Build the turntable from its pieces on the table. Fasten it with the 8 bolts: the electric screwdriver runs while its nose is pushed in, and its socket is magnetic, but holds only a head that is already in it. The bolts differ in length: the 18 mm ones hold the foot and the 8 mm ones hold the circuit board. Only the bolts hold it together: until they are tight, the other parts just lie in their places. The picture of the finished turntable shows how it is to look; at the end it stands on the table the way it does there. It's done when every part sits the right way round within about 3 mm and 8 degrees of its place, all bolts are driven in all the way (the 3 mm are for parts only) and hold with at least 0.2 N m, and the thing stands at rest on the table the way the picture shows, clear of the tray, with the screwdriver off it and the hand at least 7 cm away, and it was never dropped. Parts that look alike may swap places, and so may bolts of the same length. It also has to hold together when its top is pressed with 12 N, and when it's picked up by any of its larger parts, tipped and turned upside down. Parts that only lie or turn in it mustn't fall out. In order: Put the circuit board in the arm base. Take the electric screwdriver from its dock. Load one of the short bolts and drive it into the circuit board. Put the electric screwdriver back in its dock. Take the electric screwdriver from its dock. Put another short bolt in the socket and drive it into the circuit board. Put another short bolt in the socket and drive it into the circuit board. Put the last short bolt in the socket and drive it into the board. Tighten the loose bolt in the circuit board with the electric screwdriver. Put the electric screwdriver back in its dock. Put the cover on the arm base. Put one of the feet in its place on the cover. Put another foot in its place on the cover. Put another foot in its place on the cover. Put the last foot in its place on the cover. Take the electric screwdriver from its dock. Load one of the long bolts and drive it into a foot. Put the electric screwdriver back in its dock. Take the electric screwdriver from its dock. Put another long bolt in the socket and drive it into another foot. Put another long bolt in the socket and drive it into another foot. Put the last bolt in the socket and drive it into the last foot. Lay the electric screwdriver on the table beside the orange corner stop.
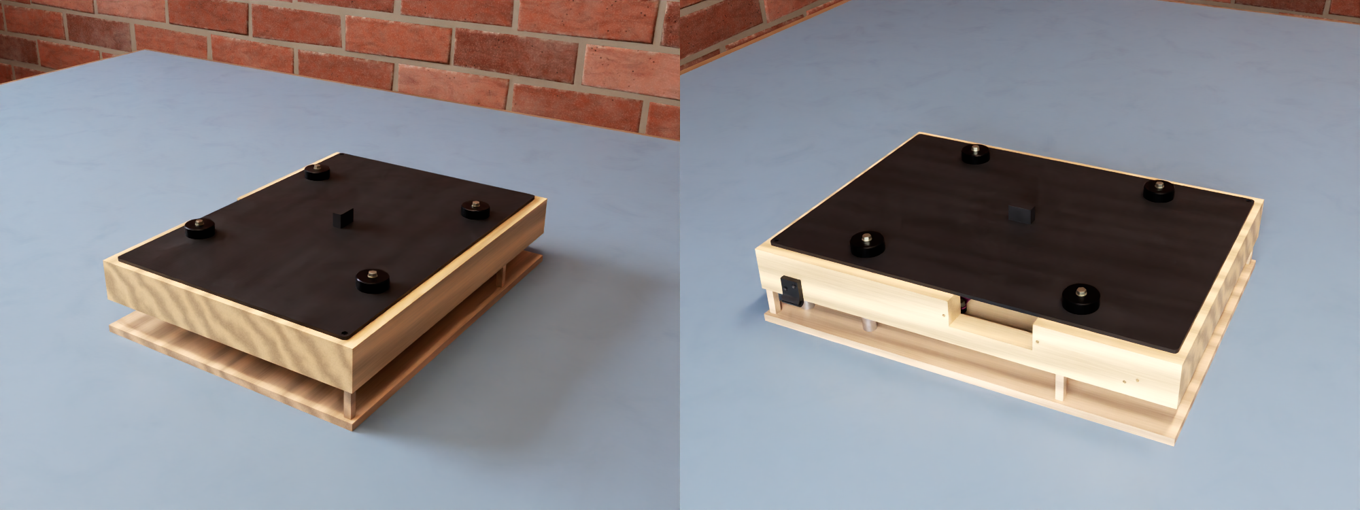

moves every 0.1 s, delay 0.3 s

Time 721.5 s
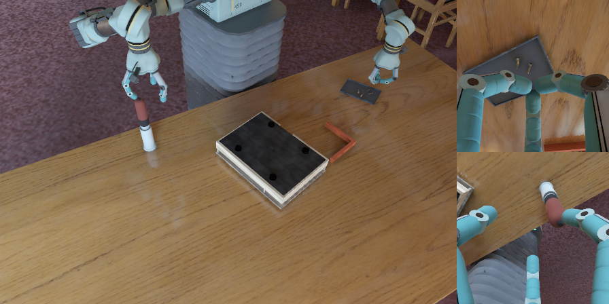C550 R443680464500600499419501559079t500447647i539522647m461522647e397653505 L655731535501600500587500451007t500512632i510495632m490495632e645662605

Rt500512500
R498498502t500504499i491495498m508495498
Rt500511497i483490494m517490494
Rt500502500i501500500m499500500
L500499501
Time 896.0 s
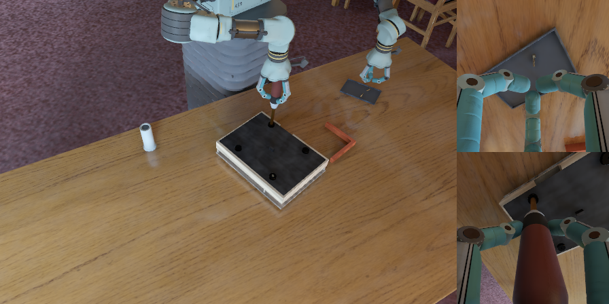C550 R542697476503600498469499405024t500480644i521515645m487506642e472626470 L651733540500600500581500442009t500512633i511494633m489494633e646660609

R499511499m519486485
Ri463484478
hold
hold
Ri468480479
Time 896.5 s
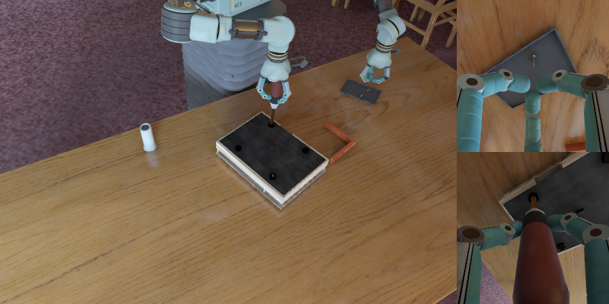C550 R542697476502600498470499405024t500480644i524513646m489507641e472626470 L651733540500600500581500442009t500512633i511494633m489494633e646660609

hold
hold
hold
R497512500
hold
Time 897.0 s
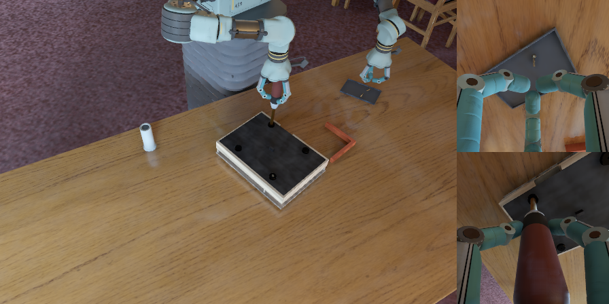C550 R542697476503600498470499405024t500480644i522515645m488506641e472626469 L651733540500600500581500442009t500512633i511494633m489494633e646660609

R497511500
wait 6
Re502520496
hold
hold
hold
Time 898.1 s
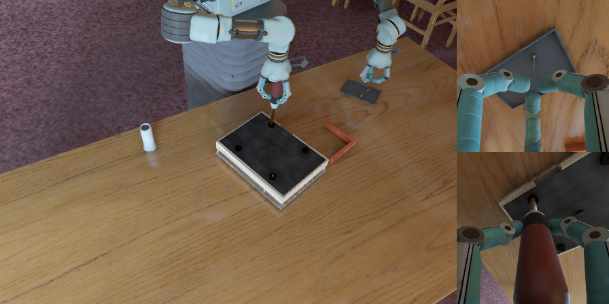C550 R542697476503600498469499405024t500480644i521515645m488506641e472626469 L651733540500600500581500442009t500512633i511494633m489494633e646660609

hold
hold
hold
hold
hold
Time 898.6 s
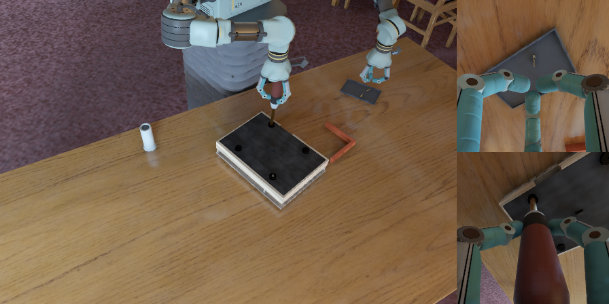C550 R542697476503600498469499405024t500480644i521515645m488506641e471629469 L651733540500600500581500442009t500512633i511494633m489494633e646660609

hold
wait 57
L499500500
R497507500 L499507500
R497503500 L499516500500499500500
R497496500 L499524500
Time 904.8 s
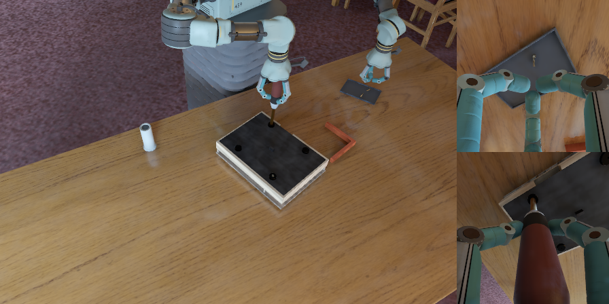C550 R542697476503600498469499405024t500480644i521515645m487506641e471629469 L651733540500600500581500442009t500512633i511494633m489494633e646660609

R497487500 L499527500
R498477501 L499524501
R498471502 L498520501500499500500
R499468503 L498514501
R499474503i470479479 L498511501
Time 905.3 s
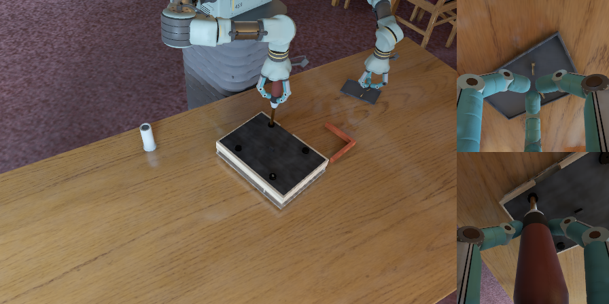C550 R542696476502600499469500405024t500479644i521515646m487506642e471628469 L651741540500600501582500442009t500512633i511494633m489494633e646664609

R499484502m523490484 L499507501
Ri470478479
R499496500
hold
hold
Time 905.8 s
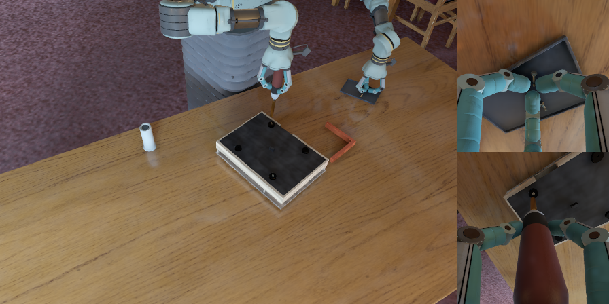C550 R541686476502600499469499405024t500479644i520515646m487505642e471623470 L651747540500600501582500443009t500512633i511494633m489494633e645668608

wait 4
Ri470478479
L499500501
L499501501
L499503501
L499503500
hold
Lt500495500i496502500m504503500
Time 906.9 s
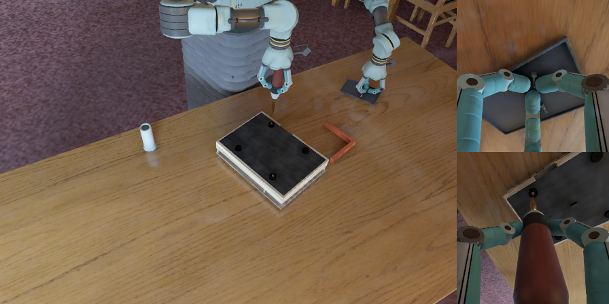C550 R541686476501600499469499405024t500479644i521515646m487505642e471622471 L651747540500600501582500443009t500512633i511494633m489494633e645668608

L499502501
hold
Rm523491484 Lt500496501i496502501m504502501
Ri471477479 Lt500501500i500500501m502501500
Lt500499499i498501498m502502498
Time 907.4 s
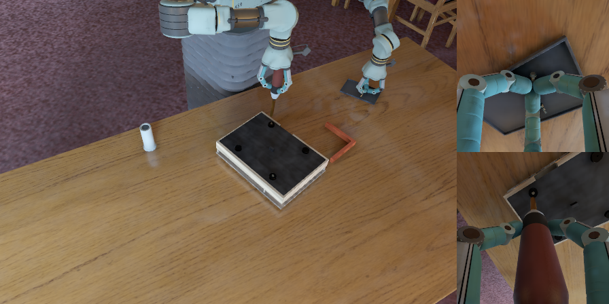C550 R541686476502600499469499405024t500479644i521515646m487505642e471622471 L651747539500600500582500443002t500508632i508496632m492495632e644668608

Rm523490484 Lt500497497i496502496m504503496
Ri470478478 Lt500497498m504502497
hold
hold
hold
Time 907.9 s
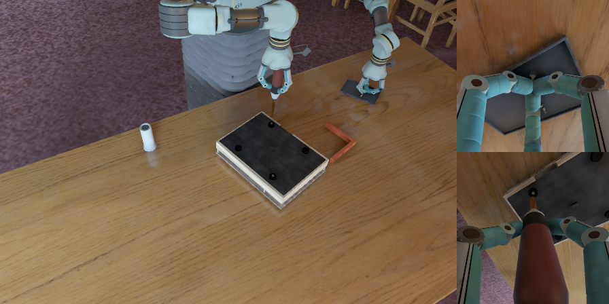C550 R541686476501600499469499405024t500479644i522514646m488506642e471622471 L651747539500600500582500443000t500508632i507496632m493496632e644668608

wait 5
Ri469479478
Lt500497499
hold
Lm504503497
hold
hold
hold
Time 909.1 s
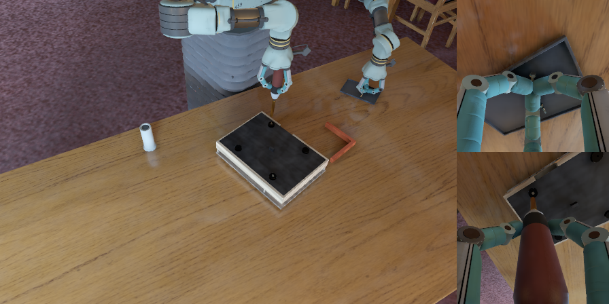C550 R541686476501600499469499405024t500479644i521515646m487506642e471622471 L651747539500600500582500443000t500508632i507496632m493496632e644668608

hold
Ri470478478
hold
hold
hold
hold
hold
hold
Lt500498499
Li495502497
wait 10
Lt500498500
hold
hold
Rm522489484
hold
hold
hold
hold
hold
hold
hold
hold
hold
R501497502
R507493505500503500500m523490484 L499500502
R516489510500506500500 L499498502
R527483517499510500500 L499496502
R537478523499513499500 L500495501
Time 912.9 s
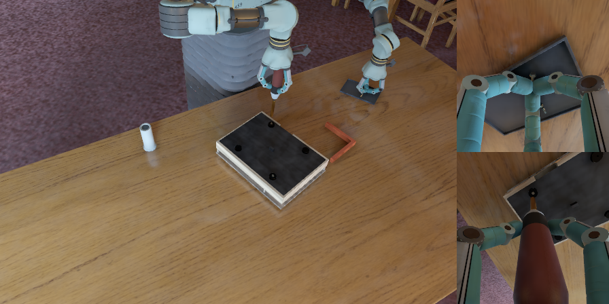C550 R541686476501600499469499405024t500479644i521515646m487505642e471622471 L651747539500600500582500443000t500508632i507496632m493496632e644668608

R545474528499515499500 L500492501i495503496
R550470530500517499500 L499490501
R552469531500518499500 L498488501
R551468531500519499500 L498486500
R551468531499519499500 L499484500
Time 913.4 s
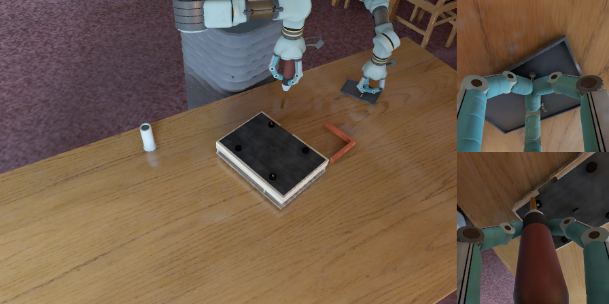C550 R552680482502600498457499410024t500479644i521515646m487505642e482619472 L651746540500600501582500443000t500507632i507496632m494496632e645668608

R551468531499519499500 L499482501
R550468530499518499500 L499483502
R548469528499518499500 L499484501
R544472525500516499500 L499485501
R539475522500514499500 L499486500
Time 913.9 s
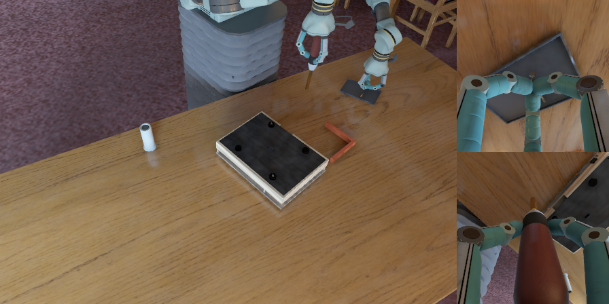C550 R574668494502600497435499424024t500479644i521515646m487505642e504611481 L651741540500600501582500443000t500507632i507496632m494496632e645665609

R532480518500512499500 L499487500
R526483515499510499500 L499489500
R519486512499508499500 L498490500i494503496
R514489509499506499500 L498492501
hold
